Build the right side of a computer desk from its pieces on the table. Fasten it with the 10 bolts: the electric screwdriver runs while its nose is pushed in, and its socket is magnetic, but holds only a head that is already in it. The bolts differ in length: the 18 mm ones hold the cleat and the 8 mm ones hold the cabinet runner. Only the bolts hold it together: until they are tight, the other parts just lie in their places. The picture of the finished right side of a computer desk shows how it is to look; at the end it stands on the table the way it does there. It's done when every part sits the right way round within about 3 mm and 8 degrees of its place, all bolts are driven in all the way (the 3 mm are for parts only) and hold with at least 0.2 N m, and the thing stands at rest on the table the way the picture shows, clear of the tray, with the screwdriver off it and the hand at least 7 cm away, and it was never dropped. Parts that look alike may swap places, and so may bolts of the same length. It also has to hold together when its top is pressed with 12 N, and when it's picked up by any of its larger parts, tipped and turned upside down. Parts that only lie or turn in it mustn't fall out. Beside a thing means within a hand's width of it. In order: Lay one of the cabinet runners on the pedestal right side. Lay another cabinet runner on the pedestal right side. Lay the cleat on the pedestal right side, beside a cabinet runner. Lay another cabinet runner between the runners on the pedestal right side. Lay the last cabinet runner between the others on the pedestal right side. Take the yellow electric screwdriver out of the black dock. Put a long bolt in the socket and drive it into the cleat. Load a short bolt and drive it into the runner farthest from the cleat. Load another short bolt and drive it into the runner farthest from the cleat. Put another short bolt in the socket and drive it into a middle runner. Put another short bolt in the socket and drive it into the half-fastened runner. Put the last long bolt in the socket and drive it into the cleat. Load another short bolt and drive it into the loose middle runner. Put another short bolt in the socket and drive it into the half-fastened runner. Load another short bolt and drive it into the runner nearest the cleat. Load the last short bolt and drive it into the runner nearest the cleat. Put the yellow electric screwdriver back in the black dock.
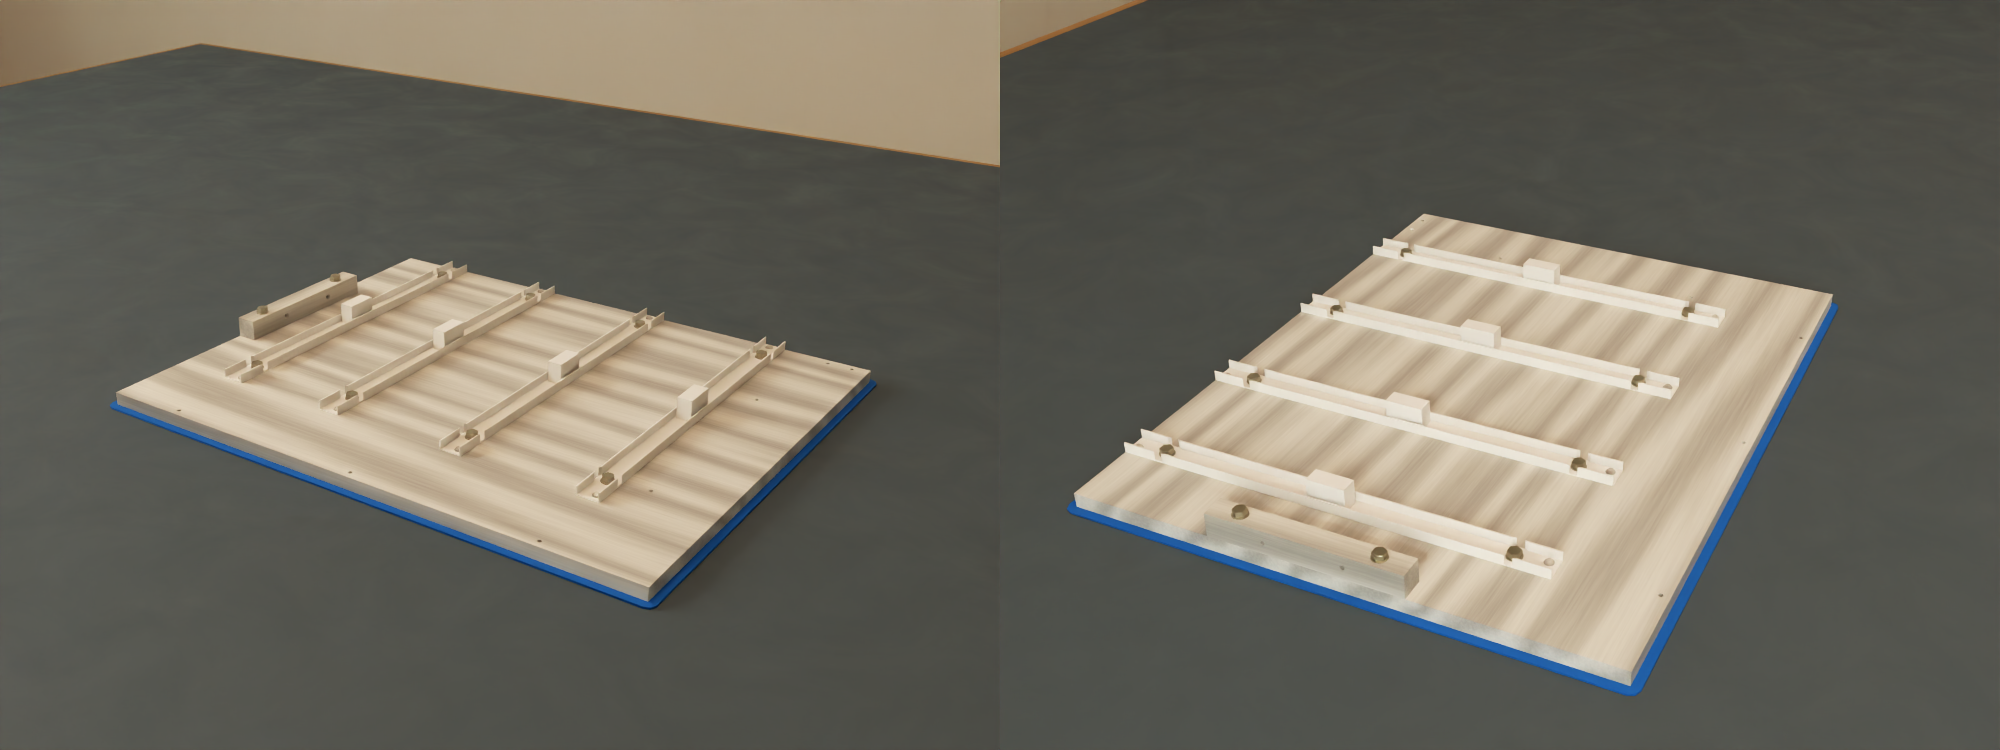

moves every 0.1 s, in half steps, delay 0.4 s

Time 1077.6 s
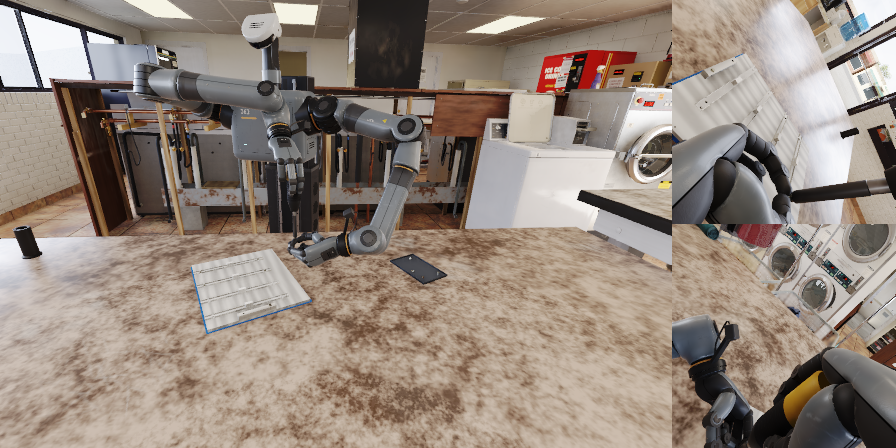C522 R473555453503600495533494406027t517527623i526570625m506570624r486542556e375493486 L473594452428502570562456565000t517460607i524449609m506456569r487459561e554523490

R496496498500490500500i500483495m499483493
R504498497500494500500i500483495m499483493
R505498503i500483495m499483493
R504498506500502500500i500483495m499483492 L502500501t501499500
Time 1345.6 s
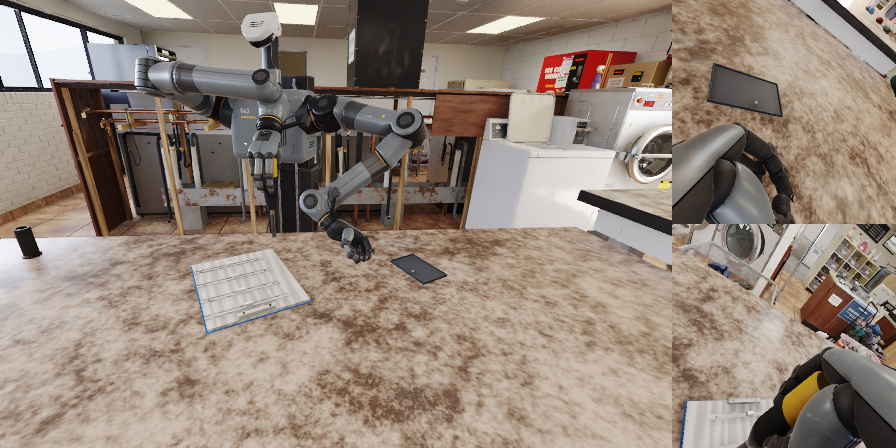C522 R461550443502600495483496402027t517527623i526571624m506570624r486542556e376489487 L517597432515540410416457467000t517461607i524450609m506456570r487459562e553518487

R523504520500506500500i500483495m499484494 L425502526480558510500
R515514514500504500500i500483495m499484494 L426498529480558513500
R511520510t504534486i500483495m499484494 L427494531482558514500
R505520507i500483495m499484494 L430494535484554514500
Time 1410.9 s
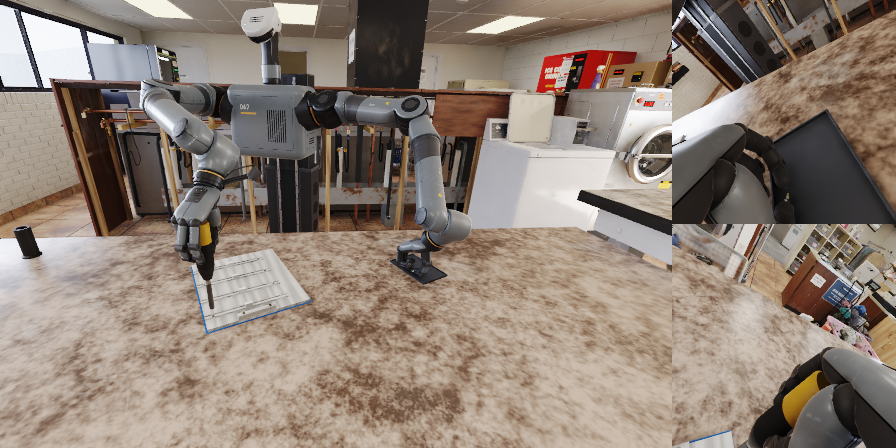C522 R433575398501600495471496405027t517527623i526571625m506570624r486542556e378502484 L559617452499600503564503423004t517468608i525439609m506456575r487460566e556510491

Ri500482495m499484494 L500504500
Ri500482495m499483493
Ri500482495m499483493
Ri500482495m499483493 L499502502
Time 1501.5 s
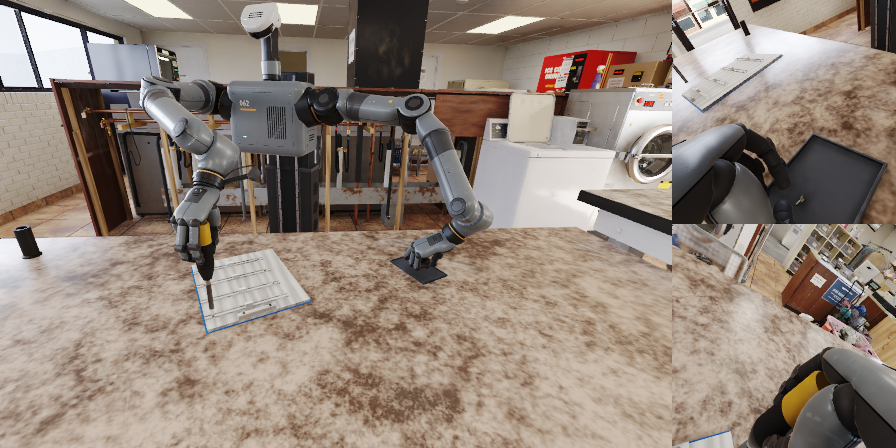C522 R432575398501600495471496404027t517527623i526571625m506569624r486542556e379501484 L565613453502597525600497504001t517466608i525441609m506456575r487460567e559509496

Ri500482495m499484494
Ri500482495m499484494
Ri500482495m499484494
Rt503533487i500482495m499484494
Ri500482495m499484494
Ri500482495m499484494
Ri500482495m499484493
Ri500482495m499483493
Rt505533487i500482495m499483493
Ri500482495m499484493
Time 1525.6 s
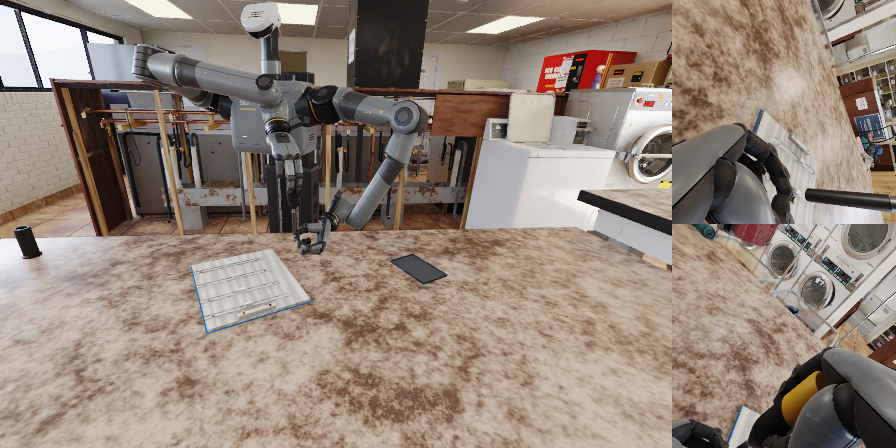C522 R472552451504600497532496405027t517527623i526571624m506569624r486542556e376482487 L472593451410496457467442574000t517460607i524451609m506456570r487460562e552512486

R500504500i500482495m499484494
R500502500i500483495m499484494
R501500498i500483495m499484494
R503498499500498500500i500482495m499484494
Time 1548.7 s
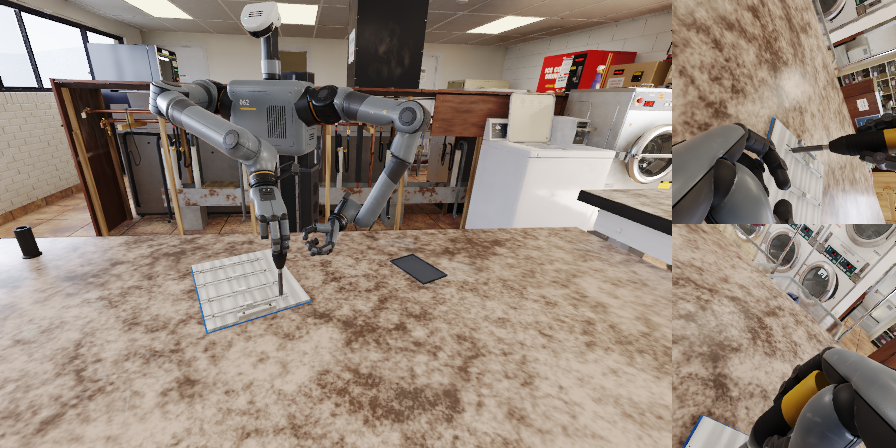C522 R467579418503600498532497405027t517527623i526571625m506570624r486542556e384503483 L479595454410496457467442574001t517466608i525441609m506456575r487460566e556512491

Ri500482495m499484494
Ri500482495m499484494
Ri500482495m499484494
Ri500482495m499484493
Ri500482495m499484493
Ri500482495m499484494
Ri500482495m499484494
R500496500i500482495m499484494
R498496499i500482495m499484494
Ri500482495m499484494
R500496500i500482495m499484493
Ri500482495m499484493
Ri500482495m499484493
R499500502i500482495m499484494
R499502502i500482495m499484494
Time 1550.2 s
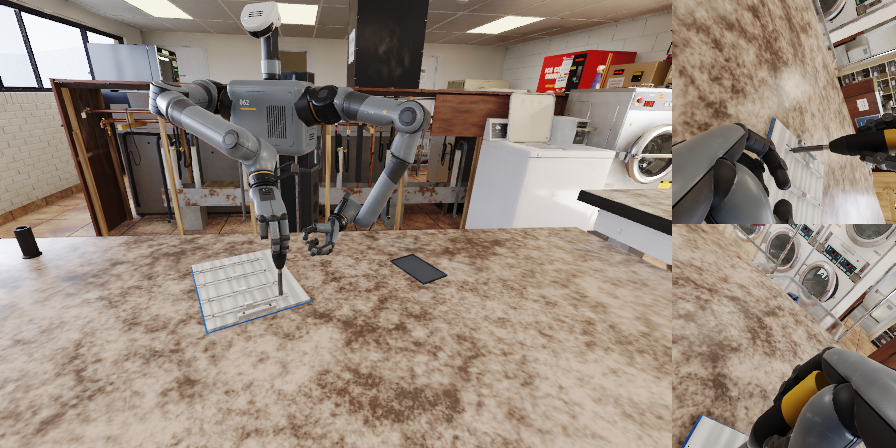C522 R467579417503600498532497405027t517527623i526571625m506570624r486542556e384503483 L479595454410496457467442574001t517466608i525441609m506456575r487460566e556512491

R499502502i500482495m499484494
R499504502t505533487i500482495m499484494
R501506503i500482495m499484494
R500498500i500482495m499484494
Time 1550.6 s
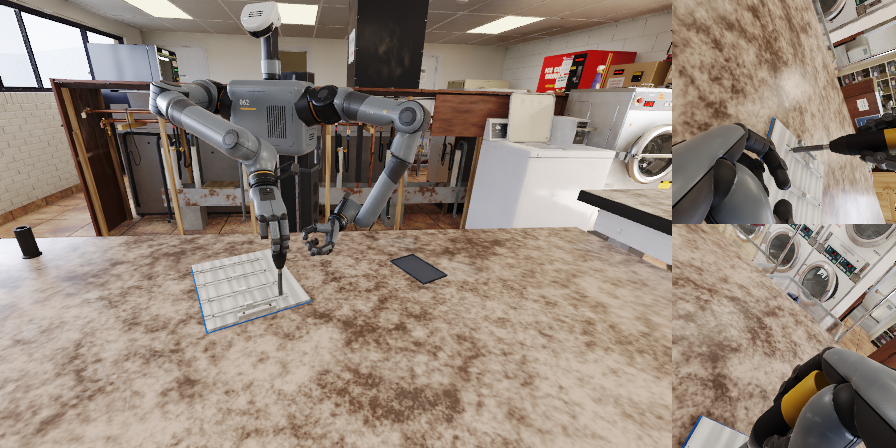C522 R467579417503600498532497405027t517527623i526571625m506570624r486542556e384503484 L479595454410496457467442574001t517466608i525441609m506456575r487460566e556512491

Ri500482495m499484494
Ri500482495m499484494
Ri500482495m499484494
Ri500482495m499484494
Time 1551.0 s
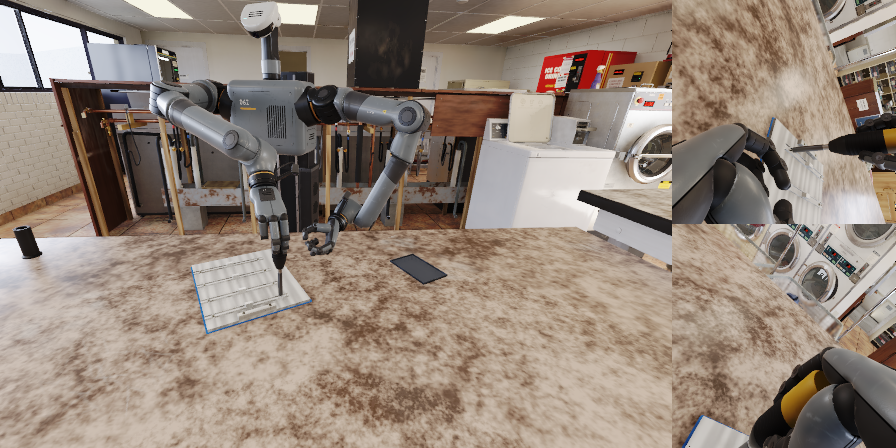C522 R467579418503600498532497405027t517527623i526571625m506569624r486542556e384503483 L479595454410496457467442574001t517466608i525441609m506456575r487460566e556512491

Ri500482495m499484494
Ri500482495m499484494
Ri500482495m499484494
Ri500482495m499484494
Ri500482495m499484494
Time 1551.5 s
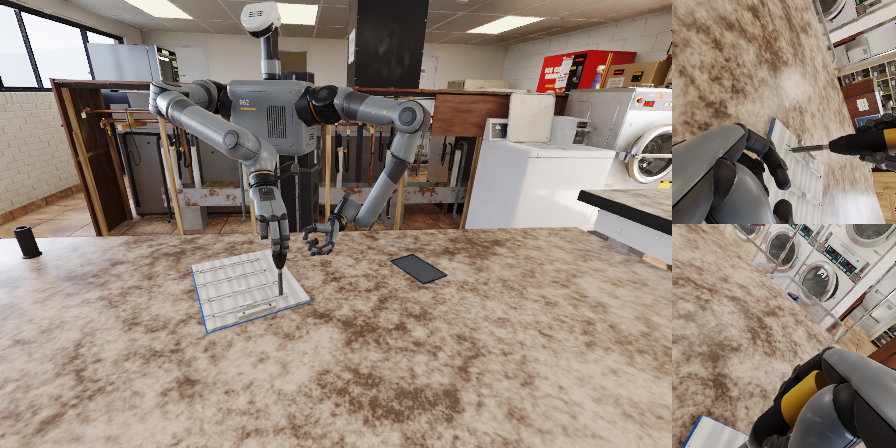C522 R467579417503600498532497405027t517527623i526571625m506569624r486542556e384503483 L479595454410496457467442574001t517466608i525441609m506456575r487460566e556512491

Ri500482495m499484494
Ri500482495m499484494
Ri500482495m499484494
Ri500482495m499484494
Ri500482495m499484494
Rt504533487i500482495m499484494
Ri500482495m499484494
Ri500482495m499484494
Ri500482495m499484494
Ri500482495m499484494
Ri500482495m499484494
Ri500482495m499484494
Ri500482495m499484494
Ri500482495m499484494
Ri500482495m499484494
Ri500482495m499484494
Ri500482495m499484494
Ri500482495m499484494
Ri500482495m499484494
Ri500482495m499484494
Ri500482495m499484494
Ri500482495m499484494
Ri500482495m499484494
Ri500482495m499484494
Ri500482495m499484494
Ri500482495m499484494
Ri500482495m499484494
Ri500482495m499484494
Ri500482495m499484494
Ri500482495m499484494
Ri500482495m499484494
Ri500482495m499484494
Ri500482495m499484494
Ri500482495m499484494
Ri500482495m499484494
R500496500i500482495m499484494
R502496501i500482495m499484494
R503496504i500482495m499484494
Ri500482495m499484494
Ri500482495m499484494
R500498500i500482495m499484494
R500502500i500482495m499484494
R499504502i500482495m499484494
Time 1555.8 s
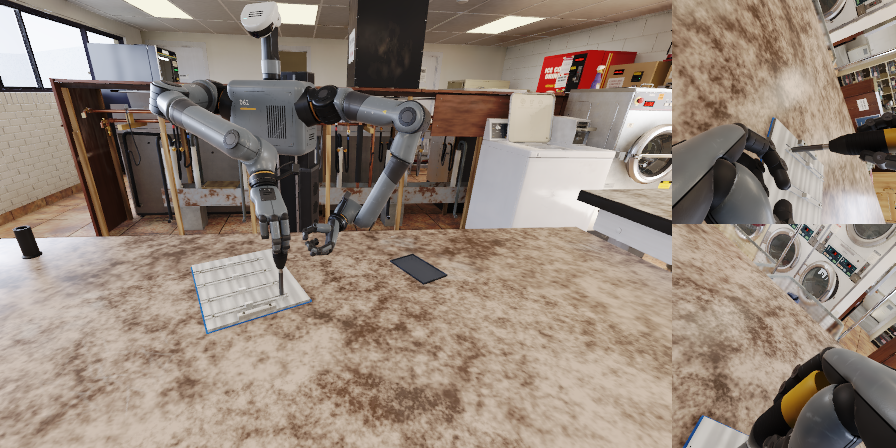C522 R468579418503600498532497405027t517527623i526571625m506569624r486542556e385503483 L479595454410496457467442574001t517466608i525441609m506456575r487460566e556512491

R499502502i500482495m499484494
Ri500482495m499484494
R500500500i500482495m499484494
Ri500482495m499484494
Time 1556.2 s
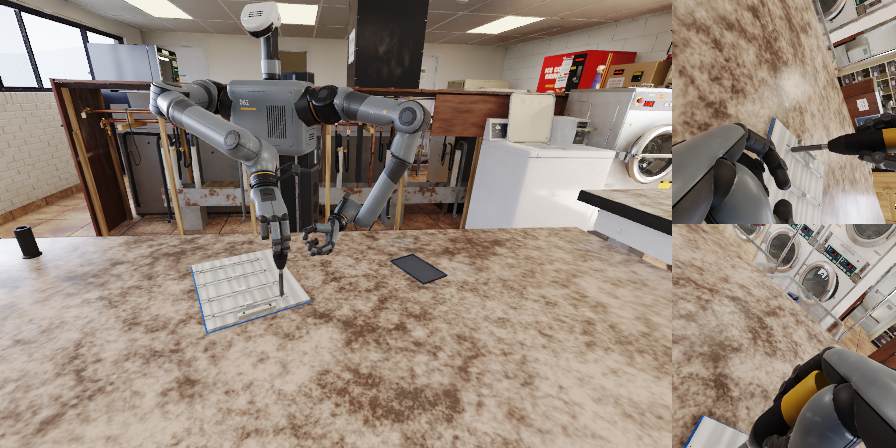C522 R468580418503600498532497405027t517527623i526571625m506569624r486542556e385504483 L479595454410496457467442574001t517466608i525441609m506456575r487460566e556512491

R499500502i500482495m499484494
R497502501i500482495m499484494
Ri500482495m499484494
Ri500482495m499484494
R500498500i500482495m499484494
Ri500482495m499484494
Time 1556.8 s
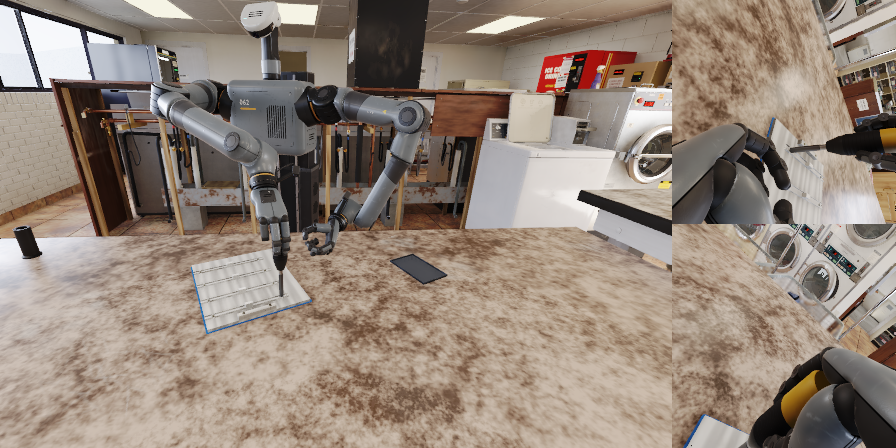C522 R468580418503600498532497405027t517527623i526571625m506569624r486542556e385504483 L479595454410496457467442574001t517466608i525441609m506456575r487460566e556512491

Ri500482495m499484494
Ri500482495m499484494
Ri500482495m499484494
Ri500482495m499484494
Ri500482495m499484494
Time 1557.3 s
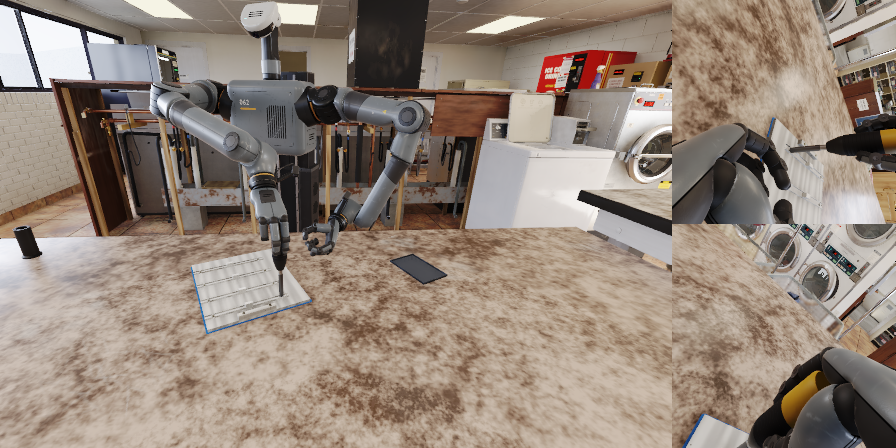C522 R467580418503600498532497405027t517527623i526571625m506569624r486542556e385504484 L479595454410496457467442574001t517466608i525441609m506456575r487460566e556512491

Rt503533487i500482495m499484494
Ri500482495m499484494
Ri500482495m499484494
Ri500482495m499484493
Rt505533487i500482495m499483493
Ri500482495m499483493
Ri500482495m499484493
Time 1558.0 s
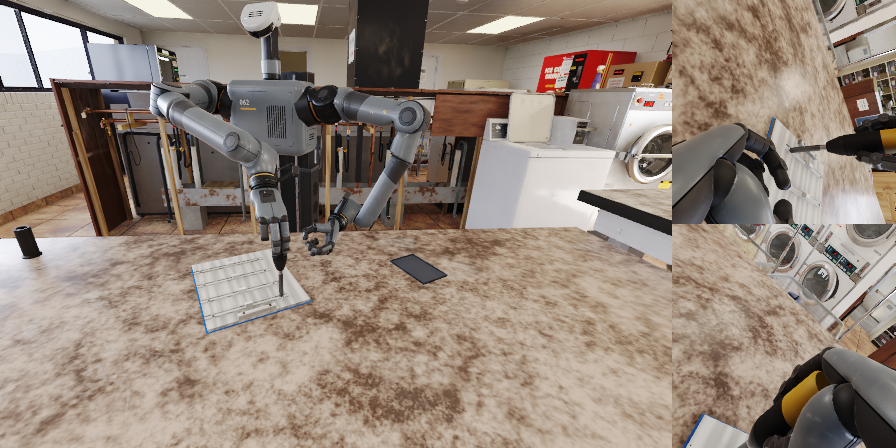C522 R468580418503600498532497405027t516527623i526571625m506570624r486542556e385504483 L479595454410496457467442574001t517466608i525441609m506456575r487460566e556512491

Ri500482495m499484493
Ri500482495m499484494
Ri500482495m499484494
Ri500482495m499484494
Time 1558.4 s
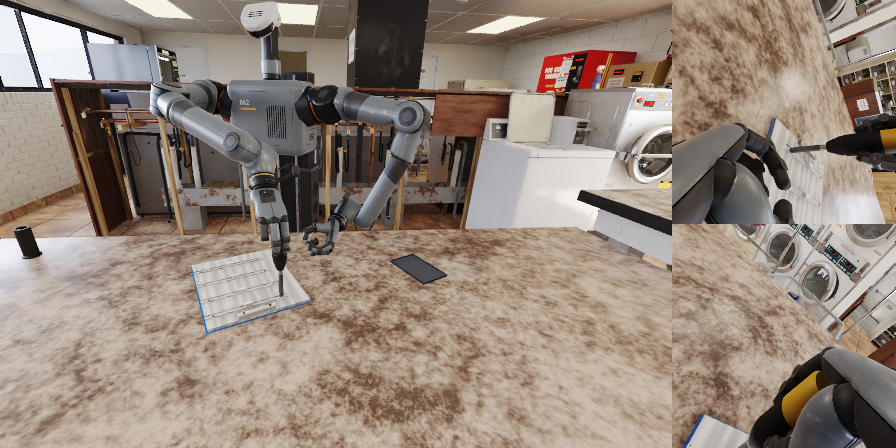C522 R468580418503600498532497405027t516527623i526571625m506570624r486542556e385504483 L479595454410496457467442574001t517466608i525441609m506456575r487460566e556512491

Ri500482495m499484494
Ri500482495m499484494
Ri500482495m499484493
Ri500482495m499484493
Ri500482495m499484494
Ri500482495m499484494
Ri500482495m499484494
Ri500482495m499484494
Ri500482495m499484494
Ri500482495m499484493
Ri500482495m499484493
Rt505533487i500482495m499484494
Ri500482495m499484494
Ri500482495m499484494
Ri500482495m499484494
Ri500482495m499484494
Ri500482495m499484494
Ri500482495m499484494
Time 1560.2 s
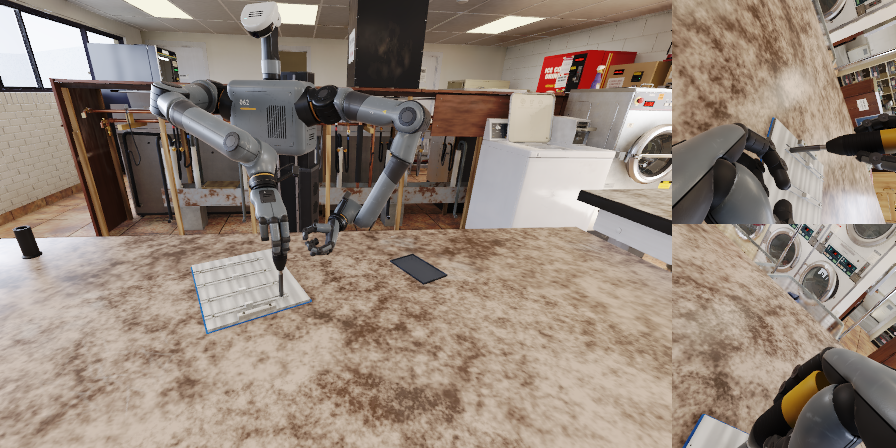C522 R468580418503600498532497405027t517527623i526571625m506570624r486542556e385504483 L479595454410496457467442574001t517466608i525441609m506456575r487460566e556512491

Ri500482495m499484494
Ri500482495m499484494
R499504502i500482495m499484494
R499508502i500482495m499484494
R499510502i500482495m499484494
Ri500482495m499484494
R500508500i500482495m499484494
R500508500i500482495m499484494
Ri500482495m499484494
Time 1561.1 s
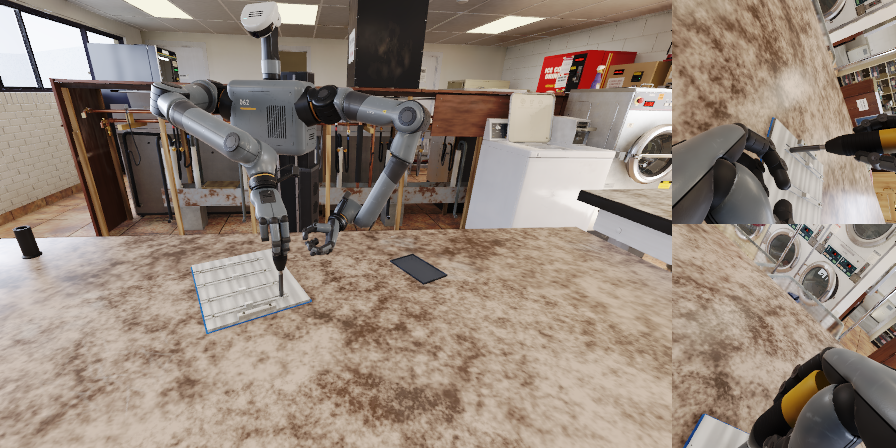C522 R468581418504600498532497405027t517527623i526571625m506570624r486542556e385504483 L479595454410496457467442574001t517466608i525441609m506456575r487460566e556512491

R497508501i500482495m499484494
R496510498i500482495m499484494
Ri500482495m499484494
R497508496i500482495m499484494
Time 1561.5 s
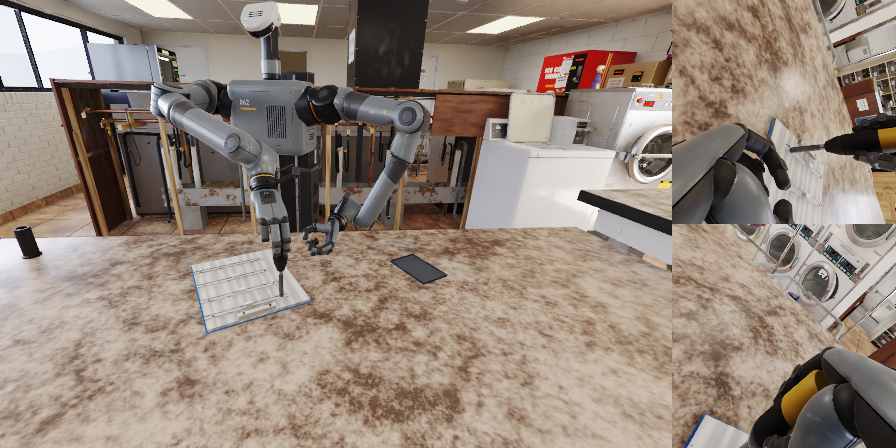C522 R468581418504600498532497405027t517527623i526571625m506570624r486542556e385504483 L479595454410496457467442574001t517466608i525441609m506456575r487460566e556512491

R495508496i500482495m499484494
Ri500482495m499484494
Ri500482495m499484494
R498510499i500482495m499484494
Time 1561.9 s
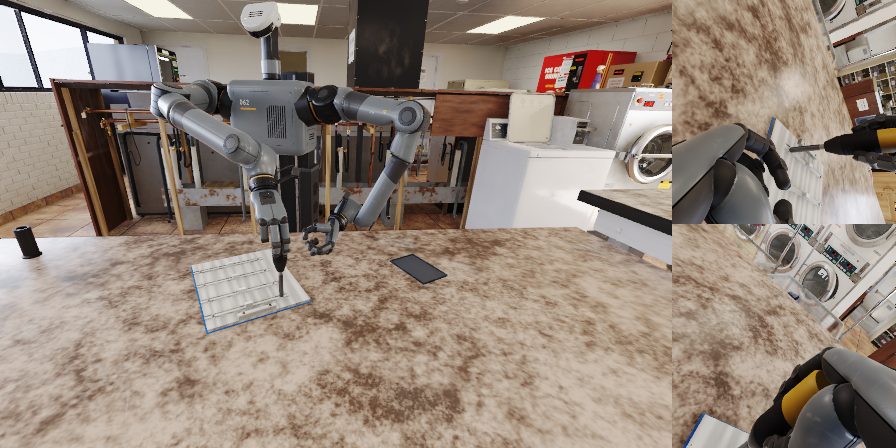C522 R467581417504600498532497405027t517527623i526571625m506570624r486542556e385505484 L479595454410496457467442574001t517466608i525441609m506456575r487460566e556512491

Ri500482495m499484494
R498508499i500482495m499484494
Ri500482495m499484494
R498508499i500482495m499484494
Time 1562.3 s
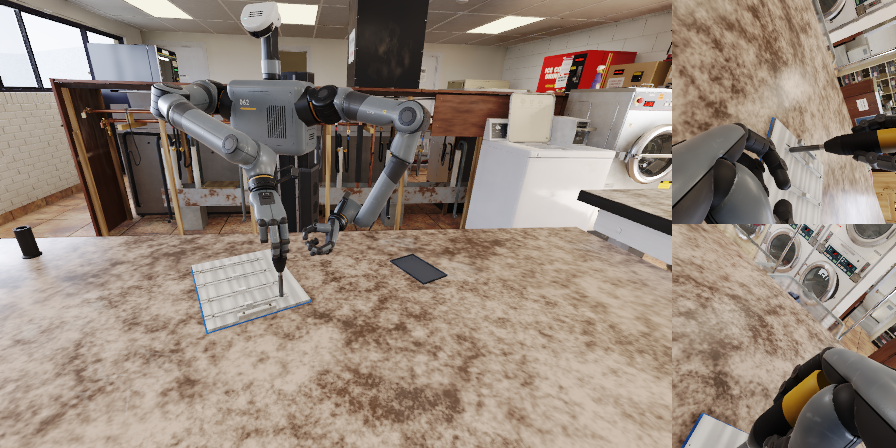C522 R467581417504600498532497405027t517527623i526571625m506570624r486542556e385505484 L479595454410496457467442574001t517466608i525441609m506456575r487460566e556512491

R498510499i500482495m499484494
Ri500482495m499484494
Ri500482495m499484494
Ri500482495m499484494
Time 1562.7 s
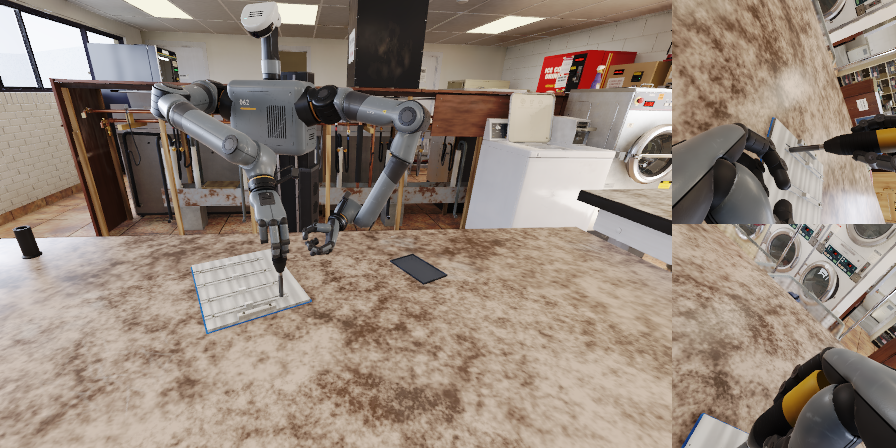C522 R467581417504600498532497405027t517527623i526571625m506570624r486542556e385505484 L479595454410496457467442574001t517466608i525441609m506456575r487460566e556512491

Ri500482495m499484494
Ri500482495m499484494
R498510499i500482495m499484494
Ri500482495m499484494
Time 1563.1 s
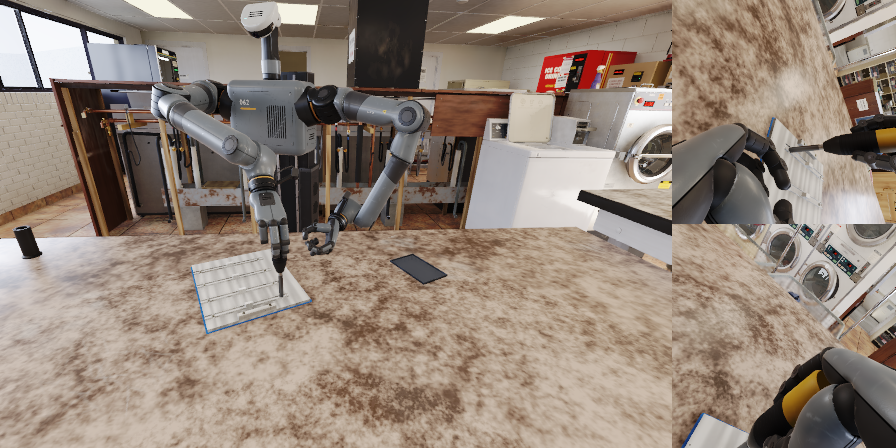C522 R467582417503600498532497405027t517527623i526571625m506570624r486542556e385505484 L479595454410496457467442574001t517466608i525441609m506456575r487460566e556512491

Ri500482495m499484494
Ri500482495m499484494
R497508501t511533487i500483495m499482493
Rt514533487i500484495m499482492
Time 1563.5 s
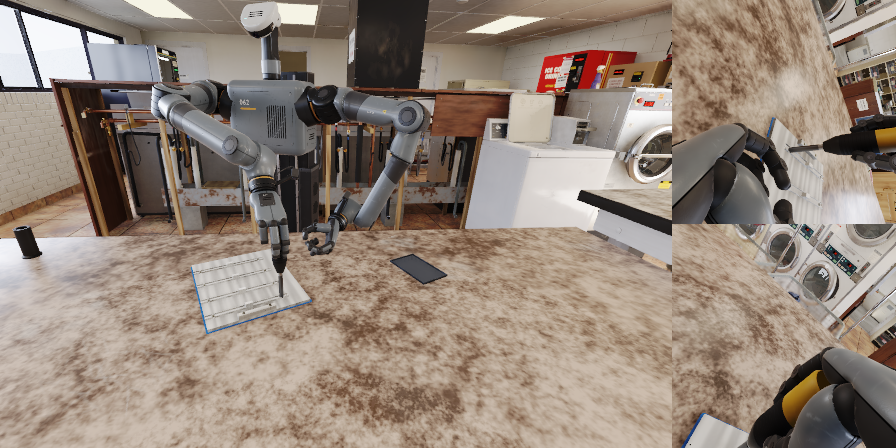C522 R467582417504600498532497405027t517527623i526571625m506570624r486542556e385505484 L479595454410496457467442574001t517466608i525441609m506456575r487460566e556512491

R497510501i500483495m499482493
Rt506533487i500482495m499484494
Rt504533487i500482495m499485494
Ri500482495m499485494
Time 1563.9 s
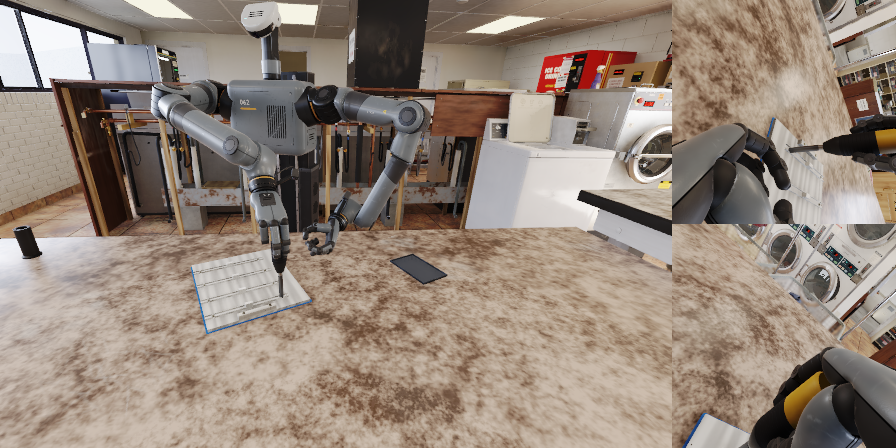C522 R467582418504600498533497406027t517527623i526571624m506569624r486542556e385505484 L479595454410496457467442574001t517466608i525441609m506456575r487460566e556512491

Ri500482495m499485494
Rt503533487i500482495m499485494e512484499
Ri500482495m499485494 Le500500500
Ri500482495m499485494e507496499
